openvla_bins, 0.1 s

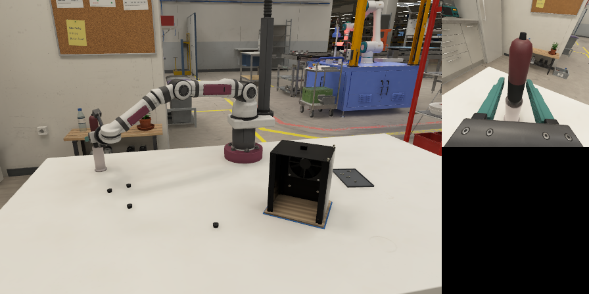R -497 -37 1184, -56 3 82, 80 -21 56, 48. Camera 497, -1 -94 -34

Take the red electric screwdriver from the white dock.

128 128 128 128 128 128 25
